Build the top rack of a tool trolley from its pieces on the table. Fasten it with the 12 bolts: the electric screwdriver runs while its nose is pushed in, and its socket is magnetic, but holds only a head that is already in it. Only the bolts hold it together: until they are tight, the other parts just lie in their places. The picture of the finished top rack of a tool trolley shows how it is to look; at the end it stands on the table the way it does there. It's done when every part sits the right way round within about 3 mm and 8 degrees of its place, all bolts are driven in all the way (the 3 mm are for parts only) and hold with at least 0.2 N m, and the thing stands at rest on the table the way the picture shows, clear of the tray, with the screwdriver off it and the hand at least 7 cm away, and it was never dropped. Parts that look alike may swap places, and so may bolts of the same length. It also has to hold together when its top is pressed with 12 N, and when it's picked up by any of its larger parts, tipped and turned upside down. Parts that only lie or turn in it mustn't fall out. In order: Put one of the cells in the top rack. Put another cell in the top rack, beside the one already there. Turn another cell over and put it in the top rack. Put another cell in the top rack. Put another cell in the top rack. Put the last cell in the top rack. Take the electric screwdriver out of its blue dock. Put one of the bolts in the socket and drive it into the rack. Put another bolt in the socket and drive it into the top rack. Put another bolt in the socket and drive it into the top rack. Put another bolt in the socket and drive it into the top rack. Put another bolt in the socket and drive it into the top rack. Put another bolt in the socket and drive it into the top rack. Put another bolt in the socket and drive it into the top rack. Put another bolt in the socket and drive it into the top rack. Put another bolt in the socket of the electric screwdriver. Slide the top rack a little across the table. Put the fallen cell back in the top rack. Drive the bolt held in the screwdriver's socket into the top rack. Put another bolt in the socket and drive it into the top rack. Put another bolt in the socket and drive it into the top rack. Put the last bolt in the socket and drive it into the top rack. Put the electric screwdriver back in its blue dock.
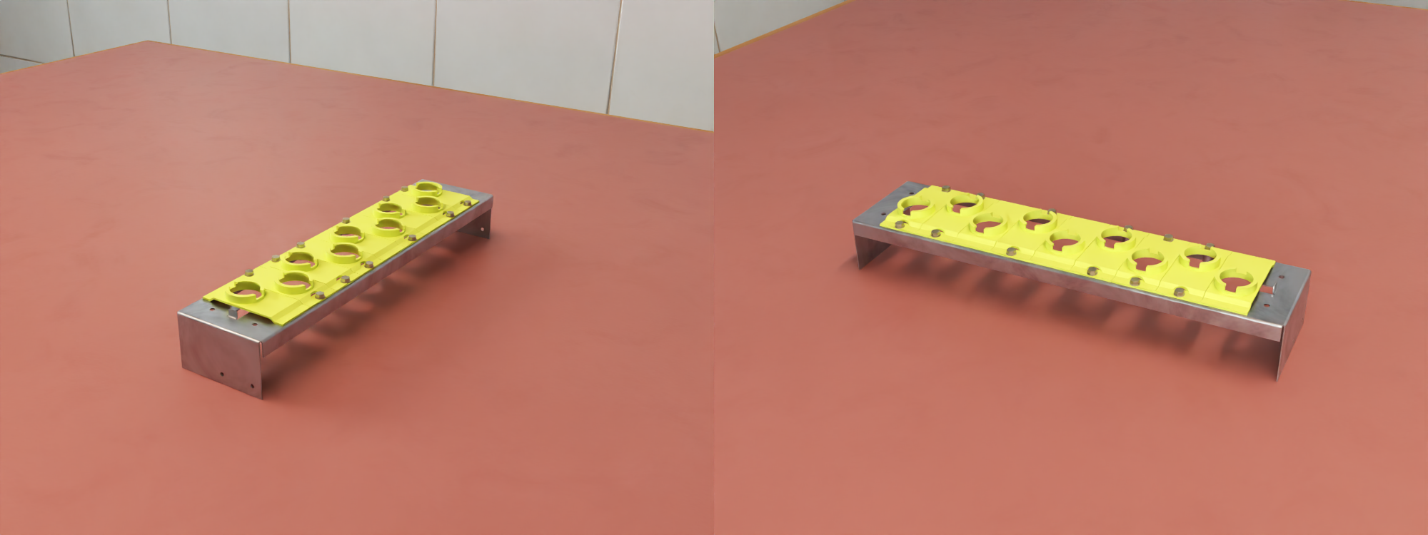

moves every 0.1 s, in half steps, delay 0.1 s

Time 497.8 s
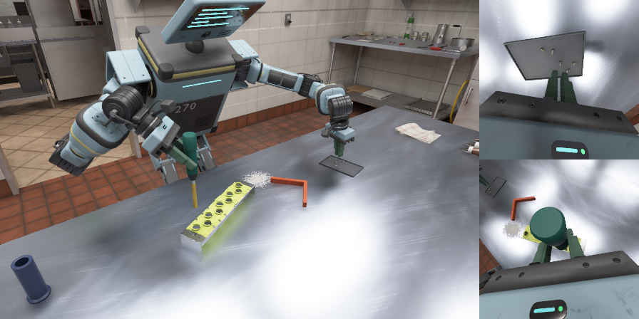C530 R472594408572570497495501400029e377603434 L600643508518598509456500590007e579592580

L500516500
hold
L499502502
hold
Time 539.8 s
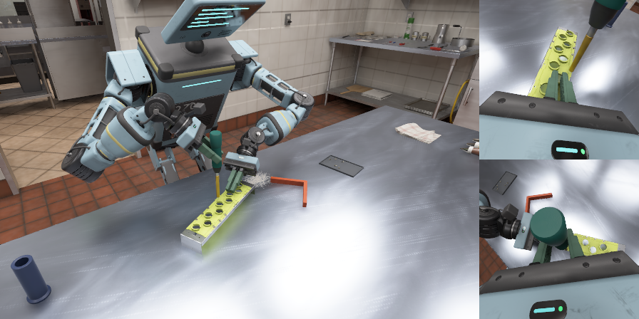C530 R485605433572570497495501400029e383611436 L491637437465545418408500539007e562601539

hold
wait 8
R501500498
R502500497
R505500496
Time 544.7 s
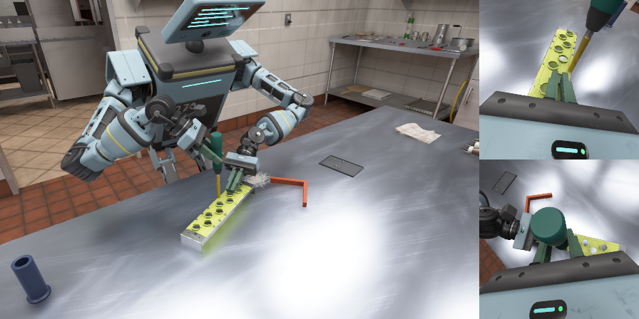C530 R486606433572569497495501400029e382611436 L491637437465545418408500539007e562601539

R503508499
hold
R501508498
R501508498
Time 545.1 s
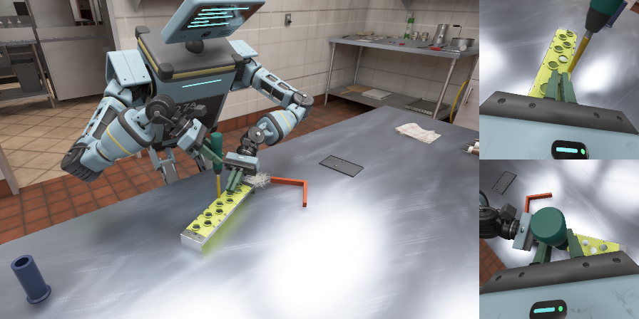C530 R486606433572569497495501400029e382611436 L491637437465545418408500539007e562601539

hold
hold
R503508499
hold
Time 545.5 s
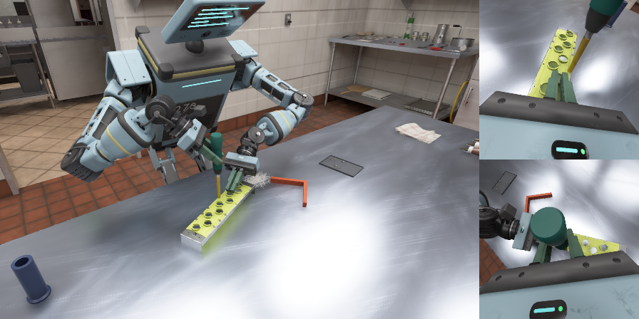C530 R486606433572569497495501400029e382611436 L491637437465545418408500539007e562601539

R501508498
hold
hold
R503508499
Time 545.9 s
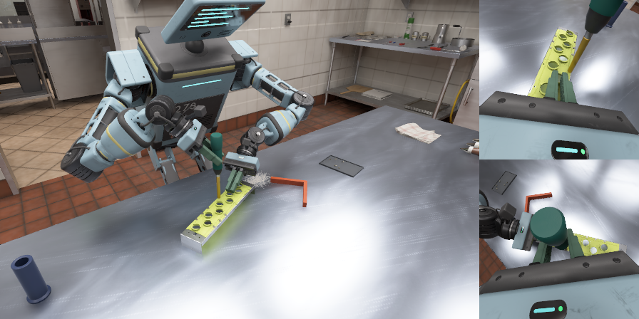C530 R486606433572569497495501400029e382611436 L491637437465545418408500539007e562601539

hold
R501508498
hold
hold
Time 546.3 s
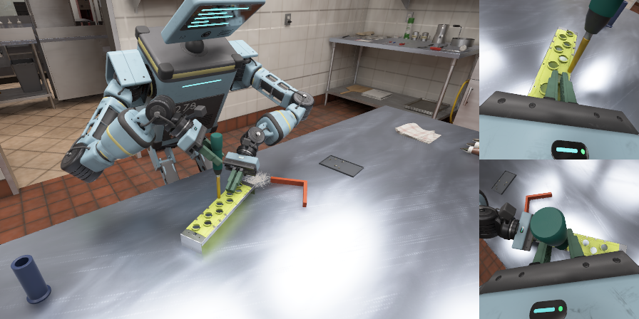C530 R486606433572569497495501400029e382611436 L491637437465545418408500539007e562601539

R503508499
hold
hold
R501508498
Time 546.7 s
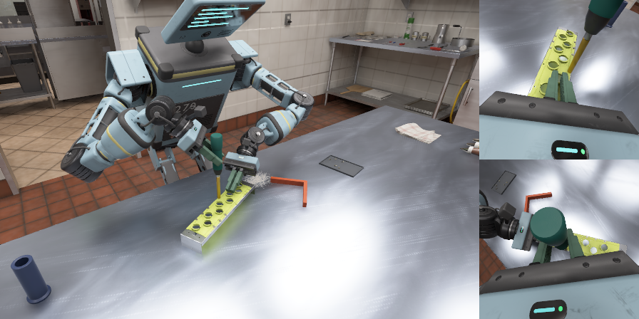C530 R486606433572569497495501400029e382611436 L491637437465545418408500539007e562601539

hold
hold
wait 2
R503510499
hold
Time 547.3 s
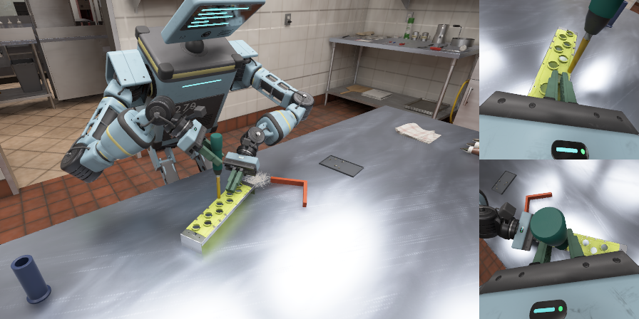C530 R486607433572569497495501400029e382611436 L491637437465545418408500539007e562601539

R501508498
hold
hold
hold
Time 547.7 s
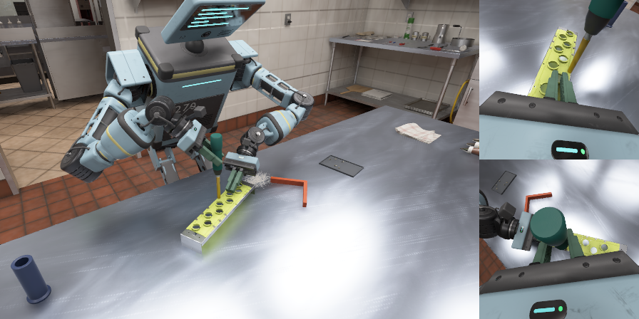C530 R486607433572569497495501400029e382611436 L491637437465545418408500539007e562601539

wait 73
R501506498
R501502498
R501496498
R501492498
R501486498
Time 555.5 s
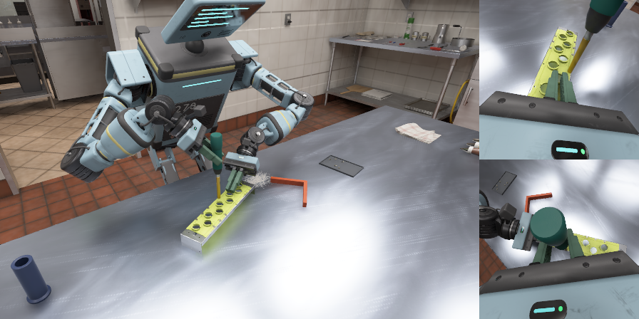C530 R486606433572569497495501400029e382611436 L491637437465545418408500539007e562601539

R500472500
R500460500
R500462500 L501506503
R500464500 L501500506
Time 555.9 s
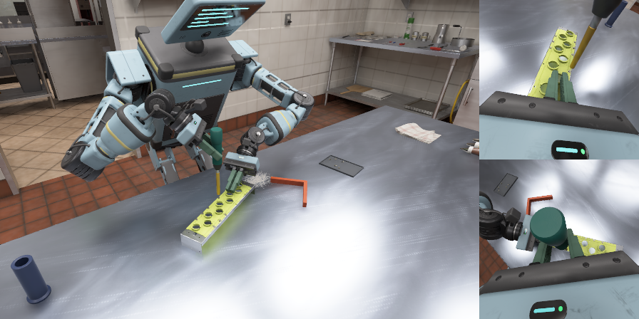C530 R486601433572570497495500400029e384608434 L491637437465545418408500539007e562601539

R500470500 L504490512
R500478500 L507478519
R500488500 L513468528
L519462539502498501500
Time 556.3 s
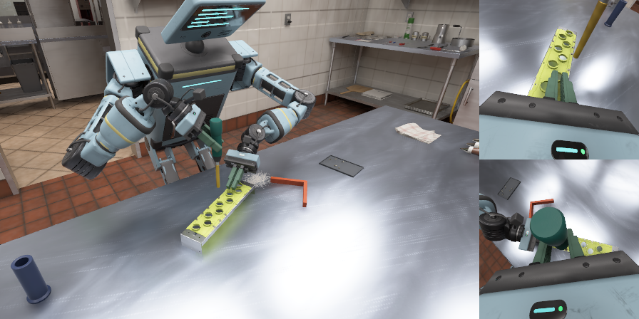C530 R486595433572570497495501400029e387605432 L492635440465546418408500539007e564599540

L531466547508496506500
L545474552515494510500
L562488551525488517500
L578500549532482524500e535450559
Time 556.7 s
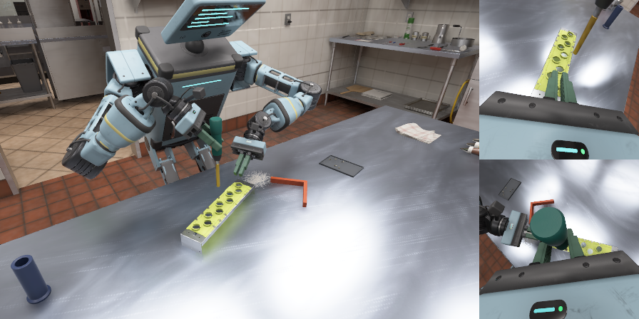C530 R486594433572570497495501400029e387605432 L499628449466549420407494536007e571591549

L587508551537478527500
L592514554540476527500
L594514553541474525500
L594514553542472523500
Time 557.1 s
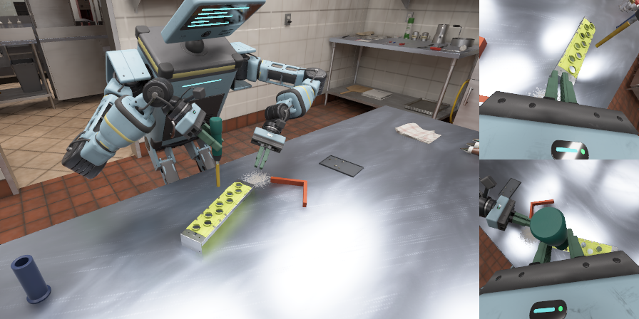C530 R486594433572570497495501400029e387605433 L518629461467563430406469516007e578580562

L593514552542470523500
L593514552542468521500
L593514552541466518500
L592514554541466518500
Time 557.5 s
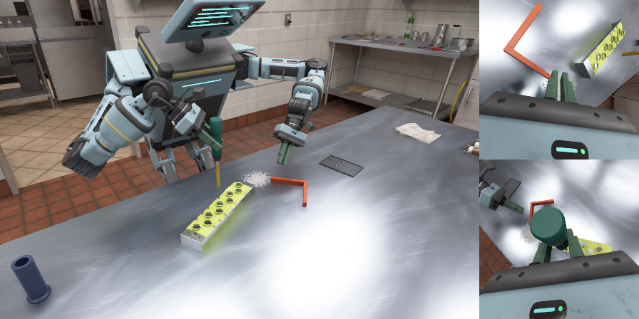C530 R486594433572570497495501400029e387605432 L539632472470578445413453482007e581574574

L592512554540464515500e502486526
L594512553540462512500
L591512551538462511500
L588512549537464510500e501488503
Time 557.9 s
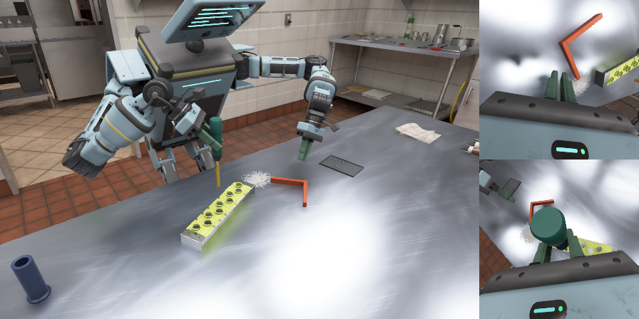C530 R486594433572570497495501400029e387605432 L559635484472589463429455446007e581571580

L588510549537464506500
L591510551537462503500
L593510552538460501500
L592510554539458499500e499490480
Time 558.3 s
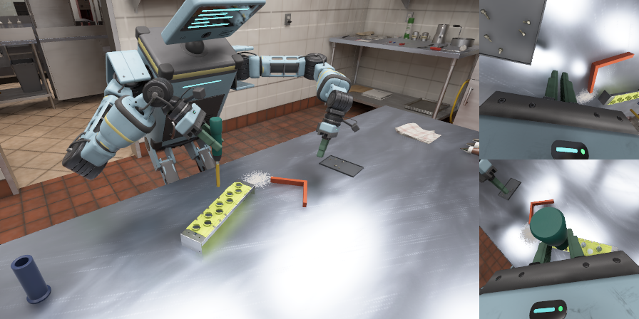C530 R486594433572570497495501400029e387605432 L579637495475595480451470418007e582570581

R500498500 L585514549534462499500
L573520542528468497500
L552532530522476496500
L532536517512486496500
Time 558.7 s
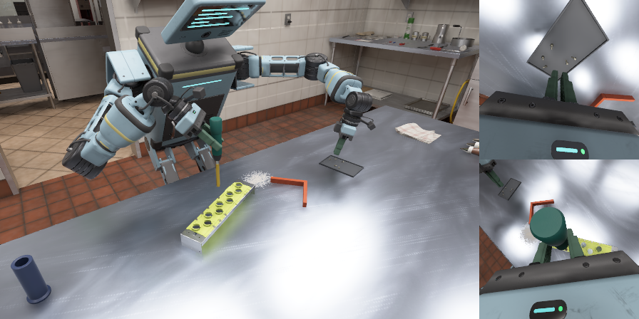C530 R486594433572570497495501400029e387605432 L597640506478598499478494403007e581569577

L516534508507494497500
L506524502
L500514500
Le499496497
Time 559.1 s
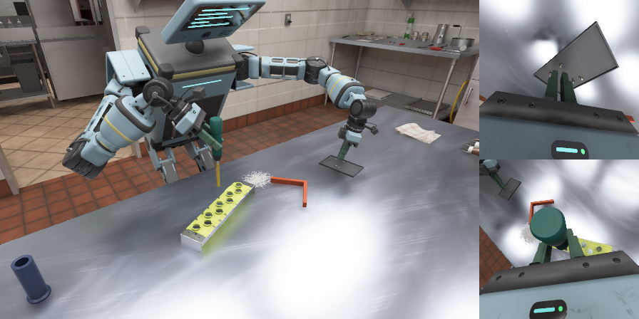C530 R486594433572570497495501400029e387605432 L602647509480598504485500401007e581572573

hold
hold
hold
hold
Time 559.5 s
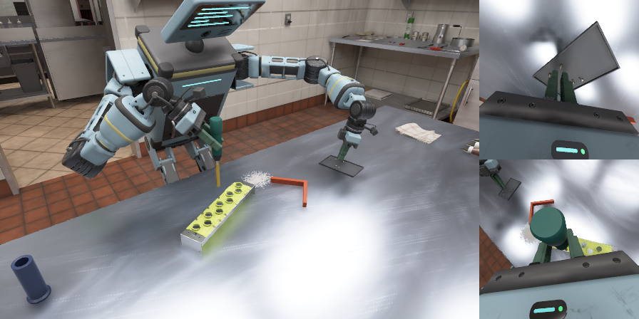C530 R486594433572570497495501400029e387605432 L602647509480598504485500401007e581572573

hold
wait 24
L500500500500500500493
L500502500500498500500
L502506501500496500500
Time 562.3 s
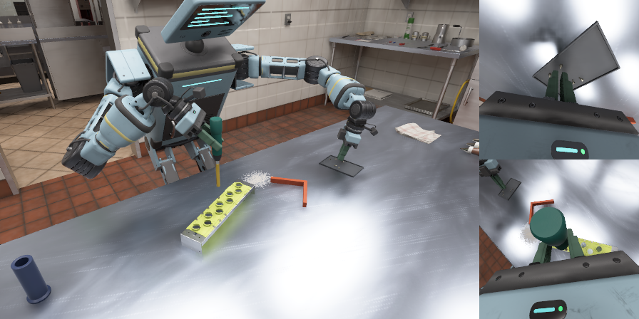C530 R486594433572570497495501400029e387605432 L602647508480598504484500401000e581572573

L502510501500496500500
L500510500
L500508500
hold
